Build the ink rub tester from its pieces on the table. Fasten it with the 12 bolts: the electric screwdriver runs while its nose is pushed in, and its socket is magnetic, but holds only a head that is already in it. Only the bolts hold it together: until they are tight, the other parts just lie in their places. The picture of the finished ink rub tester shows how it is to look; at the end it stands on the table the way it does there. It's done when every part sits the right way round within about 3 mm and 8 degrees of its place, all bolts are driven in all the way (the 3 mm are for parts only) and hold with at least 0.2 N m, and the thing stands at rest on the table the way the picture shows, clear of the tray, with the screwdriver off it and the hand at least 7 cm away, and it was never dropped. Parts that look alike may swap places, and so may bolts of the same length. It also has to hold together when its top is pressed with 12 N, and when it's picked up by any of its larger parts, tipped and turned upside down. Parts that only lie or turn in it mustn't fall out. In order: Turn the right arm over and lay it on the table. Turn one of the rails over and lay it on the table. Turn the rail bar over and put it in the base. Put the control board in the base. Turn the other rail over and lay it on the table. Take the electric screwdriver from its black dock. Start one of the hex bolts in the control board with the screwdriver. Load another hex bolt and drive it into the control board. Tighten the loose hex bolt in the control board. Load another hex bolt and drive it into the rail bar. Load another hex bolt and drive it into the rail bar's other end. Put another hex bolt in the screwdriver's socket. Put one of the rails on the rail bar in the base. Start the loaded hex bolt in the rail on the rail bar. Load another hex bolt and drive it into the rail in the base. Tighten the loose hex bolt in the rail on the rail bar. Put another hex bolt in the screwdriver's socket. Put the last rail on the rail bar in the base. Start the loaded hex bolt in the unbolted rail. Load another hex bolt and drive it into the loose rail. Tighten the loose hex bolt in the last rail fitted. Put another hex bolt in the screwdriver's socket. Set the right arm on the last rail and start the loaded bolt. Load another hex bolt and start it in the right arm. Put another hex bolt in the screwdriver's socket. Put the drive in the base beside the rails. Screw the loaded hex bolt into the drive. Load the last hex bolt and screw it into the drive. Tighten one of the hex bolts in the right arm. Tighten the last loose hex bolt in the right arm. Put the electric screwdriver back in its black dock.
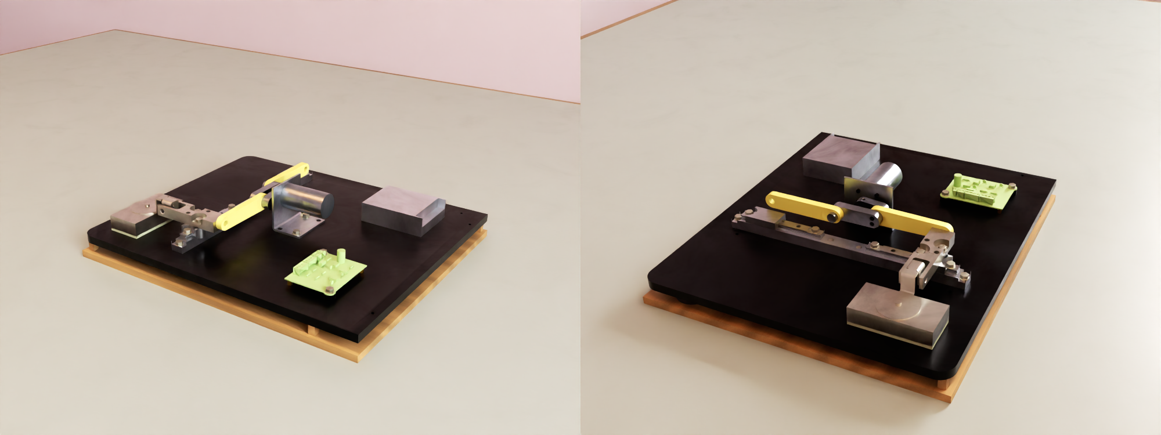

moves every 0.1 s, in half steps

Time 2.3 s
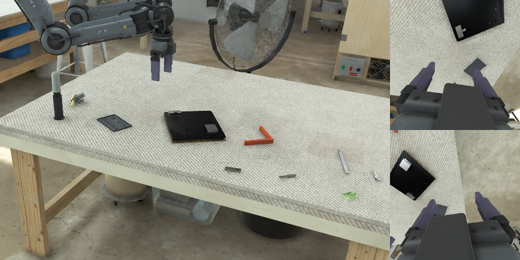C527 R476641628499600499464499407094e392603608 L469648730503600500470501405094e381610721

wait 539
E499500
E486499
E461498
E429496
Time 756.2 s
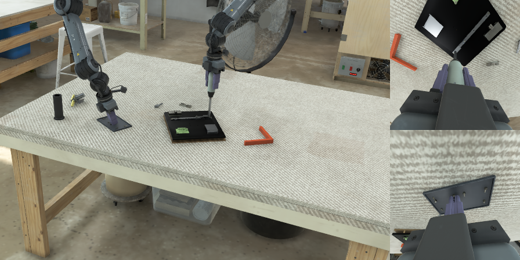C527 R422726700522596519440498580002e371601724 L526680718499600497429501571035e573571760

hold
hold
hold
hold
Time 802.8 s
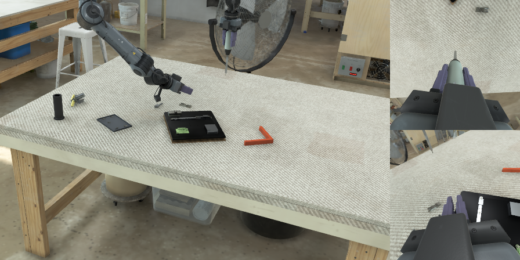C527 R506694731572546551557501418011e399604700 L545650788500600497416502555035e545544850

hold
hold
hold
hold
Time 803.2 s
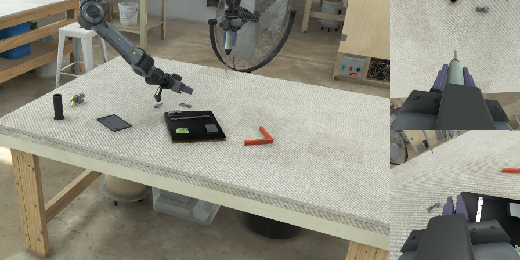C527 R506694730572546551557501418011e399604700 L546650787500600497416502555035e545544850

hold
hold
hold
hold
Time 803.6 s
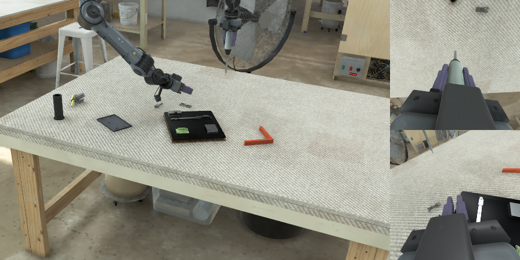C527 R506694730572546551557501418011e399604700 L545650787500600497416502555035e545544850

hold
hold
hold
hold
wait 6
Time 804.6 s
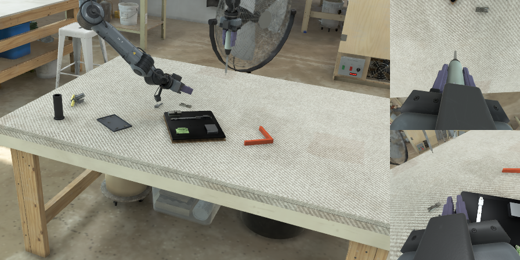C527 R506694730572546551557501418011e399604700 L545650787500600497416502555035e545544850

hold
R500500500500500500505
R495504506497498502500
R487508512491496509507
R476516522483492515500
R466524532475488520507
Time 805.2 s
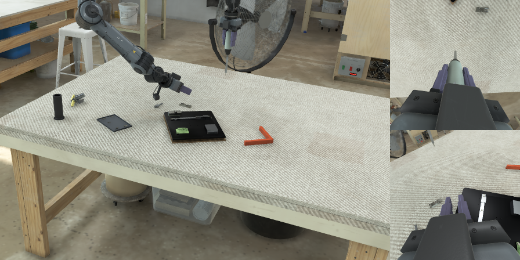C527 R503696733568554550560499420018e398604699 L545650787500600497416502555035e545544850

R454532543470484527500
R448536548466482532507
R445540550465482533500
R445540550462482533507
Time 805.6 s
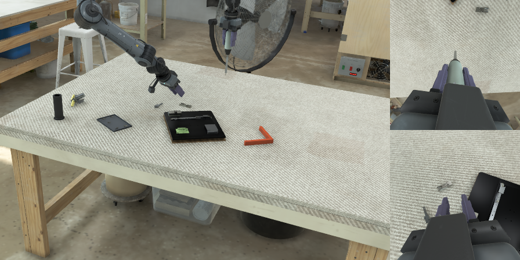C527 R491704742547578541570495429032e398603697 L545650787500600497416502555035e545544850

R445538550462480533500
R445534547463480534507
R446532549463482534500
R449532549463482534505
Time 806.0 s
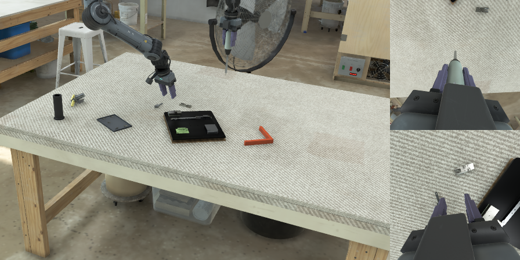C527 R478712752520596520581495442046e406605704 L545650787500600497416502555035e545544850

R454526543467484529500
R461520535473486524500
R469516522481490518500
R481510514488494511500
